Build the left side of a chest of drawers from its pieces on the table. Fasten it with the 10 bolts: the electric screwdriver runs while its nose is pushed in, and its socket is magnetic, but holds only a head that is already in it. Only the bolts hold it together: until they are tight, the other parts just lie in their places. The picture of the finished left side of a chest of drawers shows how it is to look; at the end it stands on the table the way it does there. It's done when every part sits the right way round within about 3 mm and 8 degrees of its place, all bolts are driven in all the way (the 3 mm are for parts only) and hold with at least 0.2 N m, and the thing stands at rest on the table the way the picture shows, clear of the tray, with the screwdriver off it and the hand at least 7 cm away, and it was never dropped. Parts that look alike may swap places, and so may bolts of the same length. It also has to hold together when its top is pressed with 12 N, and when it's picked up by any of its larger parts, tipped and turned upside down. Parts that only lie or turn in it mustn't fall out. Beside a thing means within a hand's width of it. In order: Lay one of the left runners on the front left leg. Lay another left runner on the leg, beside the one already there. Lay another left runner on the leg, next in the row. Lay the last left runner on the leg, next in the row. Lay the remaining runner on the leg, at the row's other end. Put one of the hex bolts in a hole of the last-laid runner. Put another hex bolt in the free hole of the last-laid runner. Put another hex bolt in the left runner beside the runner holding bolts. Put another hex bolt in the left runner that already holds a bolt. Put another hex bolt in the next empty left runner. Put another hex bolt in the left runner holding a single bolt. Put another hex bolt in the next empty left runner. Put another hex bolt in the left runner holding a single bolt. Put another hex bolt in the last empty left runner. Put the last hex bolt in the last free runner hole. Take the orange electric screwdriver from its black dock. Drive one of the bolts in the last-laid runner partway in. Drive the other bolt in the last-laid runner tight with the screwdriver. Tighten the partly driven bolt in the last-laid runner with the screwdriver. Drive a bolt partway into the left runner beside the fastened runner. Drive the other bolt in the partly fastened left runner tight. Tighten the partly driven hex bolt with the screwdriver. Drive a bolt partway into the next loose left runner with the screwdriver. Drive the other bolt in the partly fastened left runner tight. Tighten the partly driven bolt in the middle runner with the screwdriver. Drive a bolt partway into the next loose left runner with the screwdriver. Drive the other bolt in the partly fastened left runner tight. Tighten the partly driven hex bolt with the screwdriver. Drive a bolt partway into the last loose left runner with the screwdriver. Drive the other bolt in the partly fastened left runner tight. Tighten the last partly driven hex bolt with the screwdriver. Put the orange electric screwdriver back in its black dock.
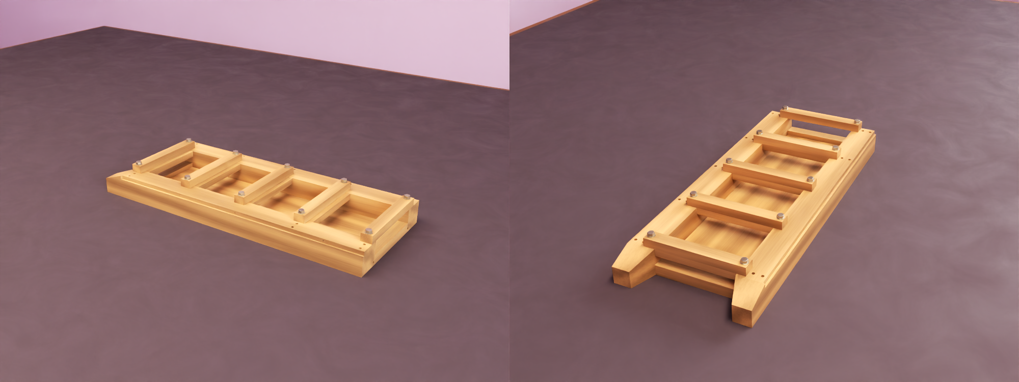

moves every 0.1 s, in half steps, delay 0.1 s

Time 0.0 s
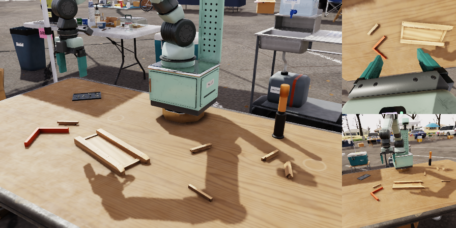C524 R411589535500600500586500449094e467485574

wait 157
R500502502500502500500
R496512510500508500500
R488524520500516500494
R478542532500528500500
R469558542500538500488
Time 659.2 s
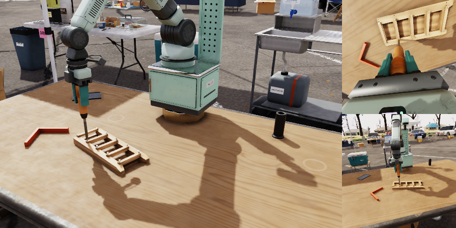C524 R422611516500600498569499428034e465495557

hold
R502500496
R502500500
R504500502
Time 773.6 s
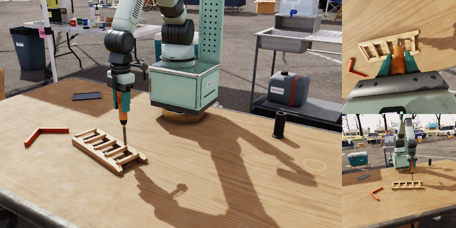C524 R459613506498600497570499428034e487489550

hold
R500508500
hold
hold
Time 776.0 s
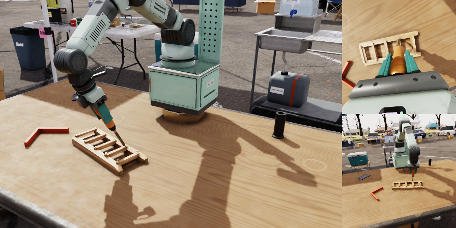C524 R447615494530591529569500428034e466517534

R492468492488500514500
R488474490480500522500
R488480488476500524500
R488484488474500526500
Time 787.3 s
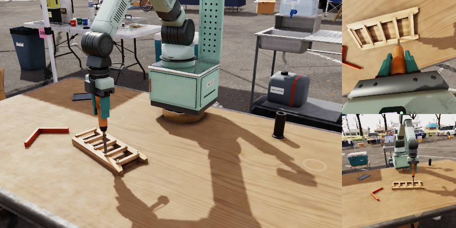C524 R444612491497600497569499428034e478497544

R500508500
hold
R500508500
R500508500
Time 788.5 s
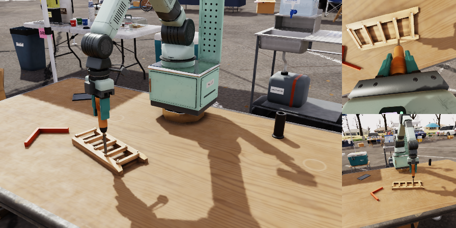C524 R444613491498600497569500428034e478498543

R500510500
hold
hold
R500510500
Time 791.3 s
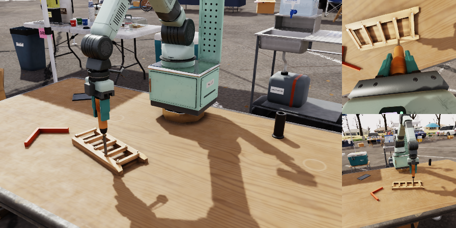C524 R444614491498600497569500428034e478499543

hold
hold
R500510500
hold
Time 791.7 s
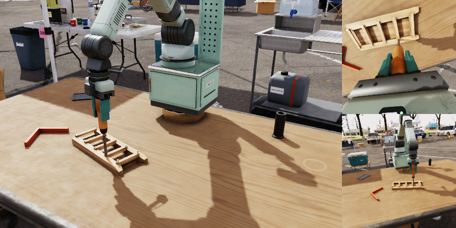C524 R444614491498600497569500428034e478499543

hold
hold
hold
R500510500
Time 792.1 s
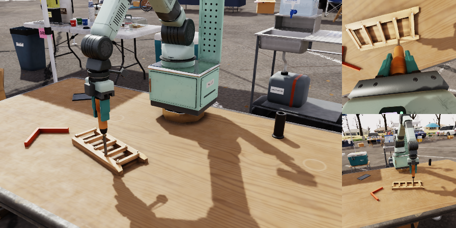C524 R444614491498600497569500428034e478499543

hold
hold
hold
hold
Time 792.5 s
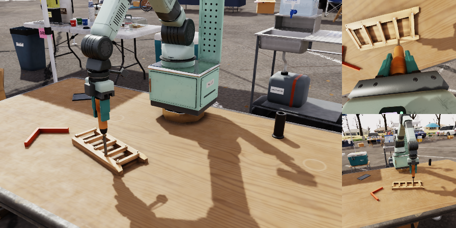C524 R444614491498600497569500428034e478499543

hold
hold
hold
hold
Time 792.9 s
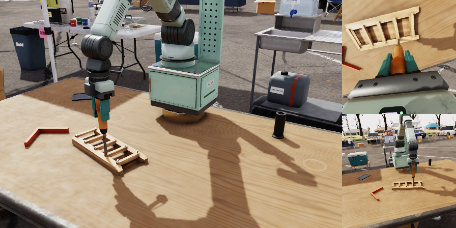C524 R444614491498600497569500428034e478499543

hold
hold
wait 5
R500508502
R506504506494500506500
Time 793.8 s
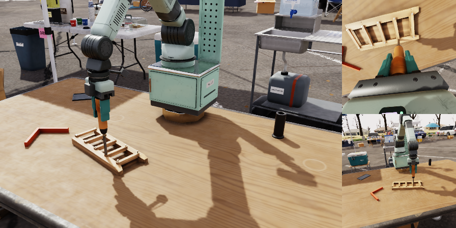C524 R444614491498600497569500428034e478499543

R514500512488500512500
R522500520482500518500
R528504528478500524500
R532510532474500526500
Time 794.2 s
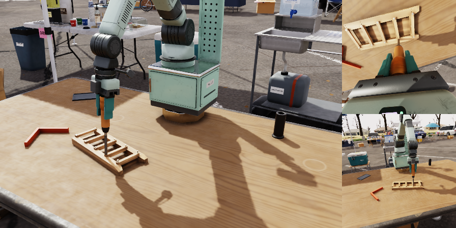C524 R447613494489599489570499428034e483494546

R534512534474500526500
R534514532476500524500
R530516528482500520500
R520510520490500510500
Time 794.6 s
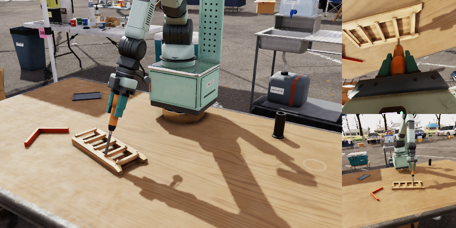C524 R454615501469590469570499428034e497489547

R512500512
R506484506506502494500
R504472504508500492500
R502470502514500486500
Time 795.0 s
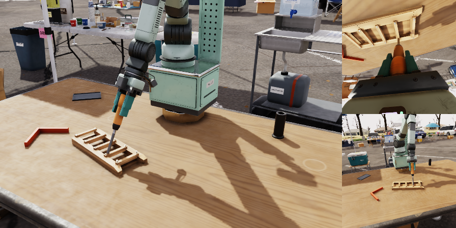C524 R457615504466588466570499428034e501489547

R502476502520500480500
R502480500522500476500
R500484500524500474500
R500490500524500476500
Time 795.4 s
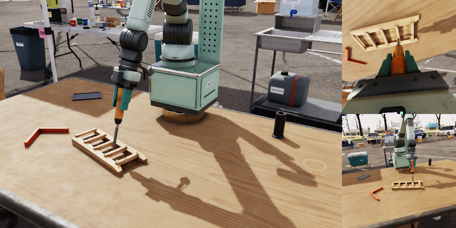C524 R457610504479595479569499428034e495485553

R500492500522500478500
R500498500516500482500
R500504500510500488500
hold
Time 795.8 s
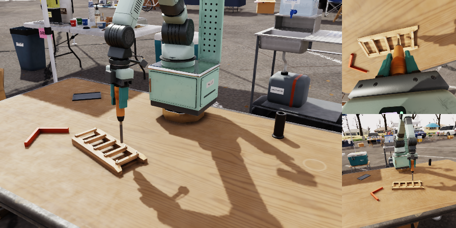C524 R457608504495600495569499428034e488487553

hold
hold
hold
Re510502494
hold
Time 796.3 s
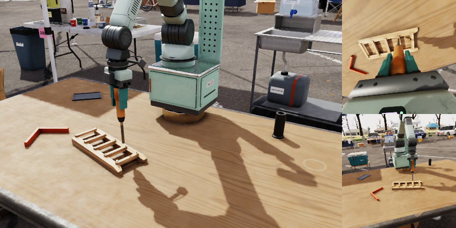C524 R457609504497600497569499428034e487488552

hold
hold
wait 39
R498498498
R496498496
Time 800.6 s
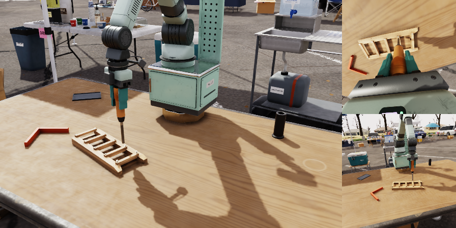C524 R457609504497600497569499428034e488488551

R496498496
R496498496
hold
hold
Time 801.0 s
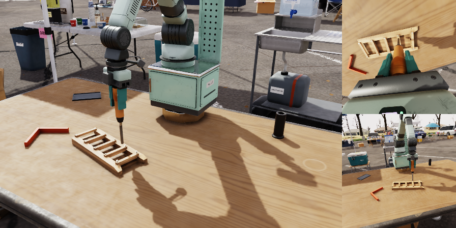C524 R456609503497600496569499428034e487489551

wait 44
R504502504
R508508508
R510508510
R510506510
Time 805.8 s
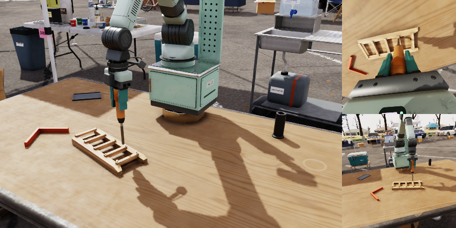C524 R457610504497600496569499428034e488489551

hold
R502500500
hold
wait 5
R500502500
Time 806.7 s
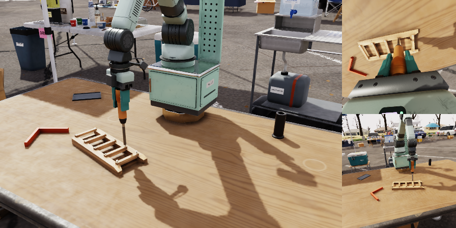C524 R458611505497600496569499428034e488489551

R500506500
R500508502
R500510502
hold
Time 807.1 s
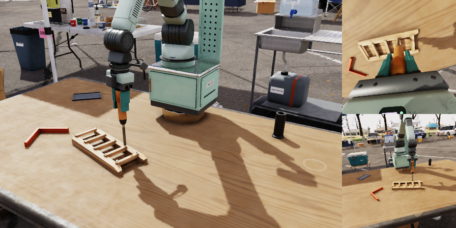C524 R458612505497600496569499428034e488489550

R500508500
hold
hold
R500506500
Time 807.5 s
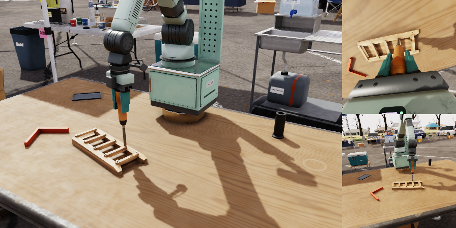C524 R458613505498600497569499428034e487489550

R500508500
hold
hold
R500506502
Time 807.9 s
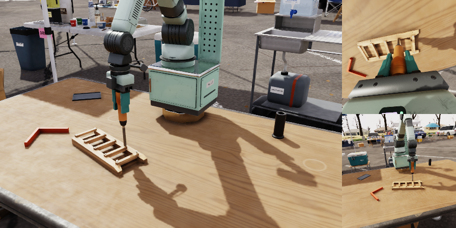C524 R458613505497600497569500428034e487490549

hold
R500508500
hold
hold
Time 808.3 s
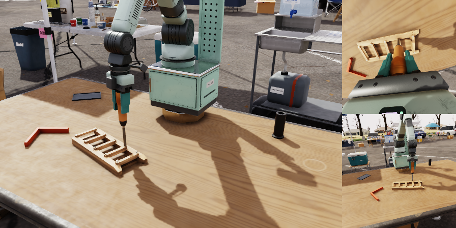C524 R458613505497600497569500428034e487490549

R500508502
hold
hold
R500508500
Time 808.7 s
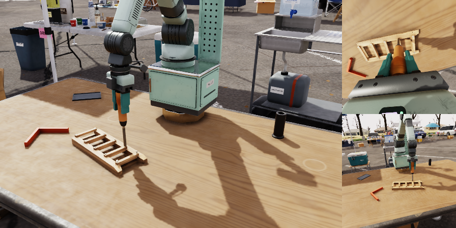C524 R459613505497600497569499428034e487490549

hold
hold
hold
hold
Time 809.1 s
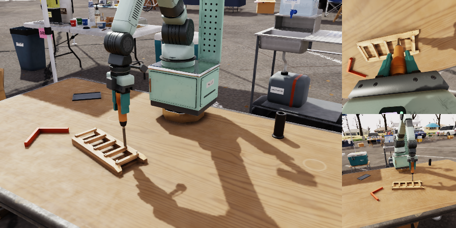C524 R459614505497600497569500428034e487490549

hold
hold
Re490504500
hold
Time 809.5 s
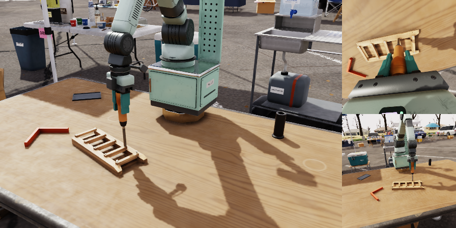C524 R459614505497600497569500428034e487490549

hold
R500508500
hold
hold
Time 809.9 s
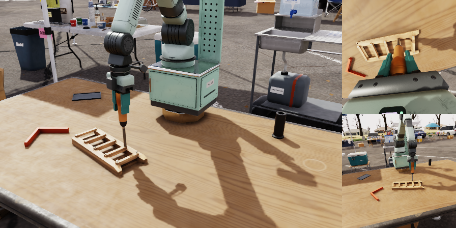C524 R459614505497600497570500428034e486490549

R500508502
hold
hold
R500510500
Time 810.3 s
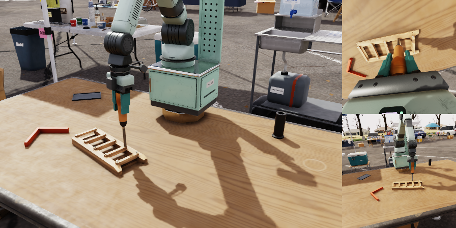C524 R459614505497600497569499428034e486490549

hold
hold
hold
hold
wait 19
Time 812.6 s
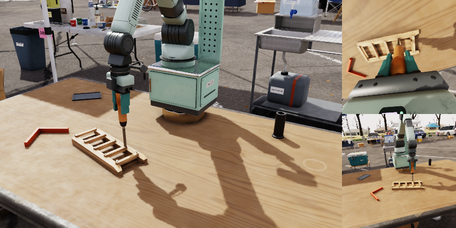C524 R458614505498600497569499428034e486490549

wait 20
R500508500
R506504494504500506500
R514498486510500512500
R520500476518500516500
R524506468524502518500
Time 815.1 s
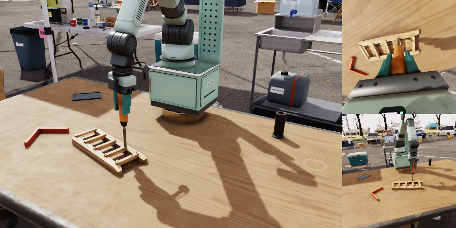C524 R460613504493600501569506428034e491491547

R526510464528502520500
R526512464528500520500
R524516464528500518500
R522514466524502516500
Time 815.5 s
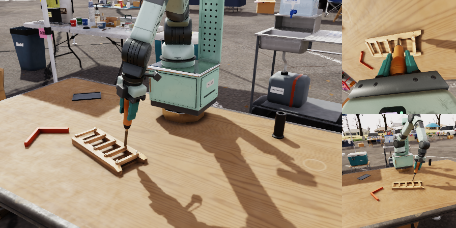C524 R465614497478595522566531431034e505500534

R516508476514500512500
R510496486
R502480494496500498500
R504470496492500494500
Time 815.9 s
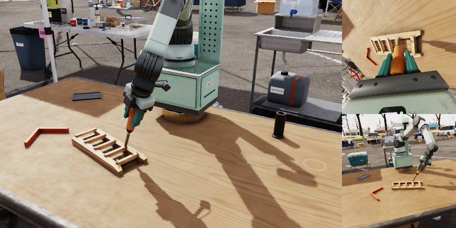C524 R469616492470589533562545436034e511508527

R502470498484500488500
R500474500476500482500
R500480502472500480500
R500484502472498480500
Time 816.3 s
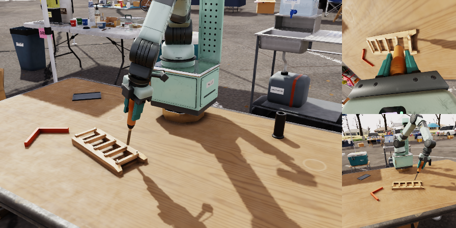C524 R469610491478595522566531431034e507500534

R498488502472498482500
R498490502474500482500
R498496502480500486500
R498502502486500492500
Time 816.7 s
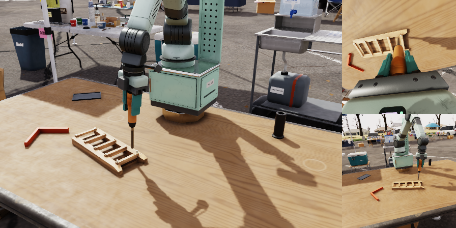C524 R469608491492600502569507428034e498492543

R500504502494500496500
R500500500
hold
hold
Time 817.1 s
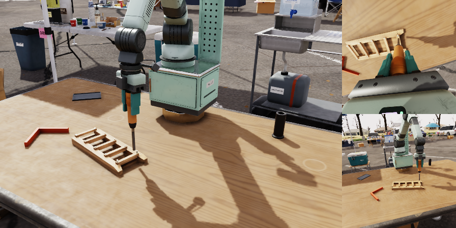C524 R469609492496600495569499428034e495491545

hold
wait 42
R504500504
R508502508
R510504510
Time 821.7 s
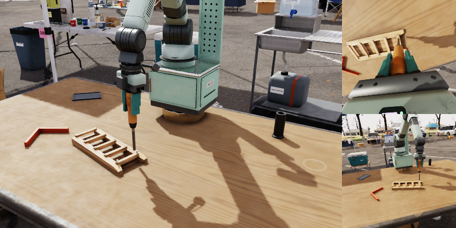C524 R469609492496600496569500428034e495491545

R510504510
R506502506
R502502502
hold
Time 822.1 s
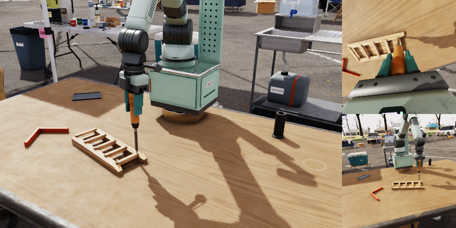C524 R471610494496600496569500428034e496490546

hold
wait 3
Re492498504
hold
R500500500
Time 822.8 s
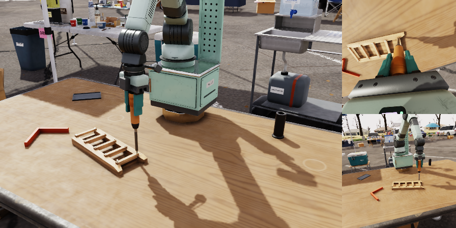C524 R471610494496600496569500428034e495490546

R502502500
R500504500
R500502500
hold
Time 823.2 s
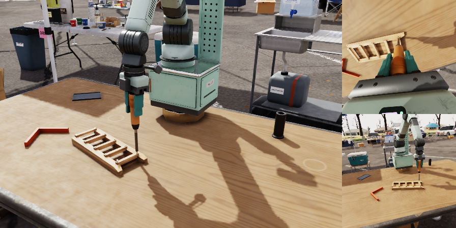C524 R471611494496600496569500428034e495491546

hold
hold
hold
hold
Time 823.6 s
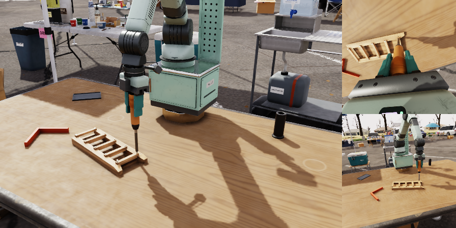C524 R471611494496600496569500428034e495491546

hold
R500500500
R500502500
hold
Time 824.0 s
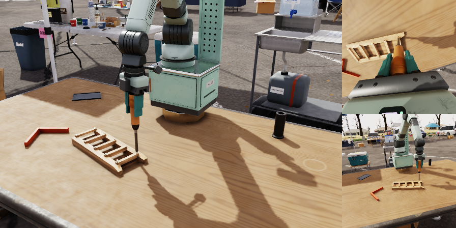C524 R471611494496600496569500428034e494491546

R500502500
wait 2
R500500500
R502500500
R500500502
hold
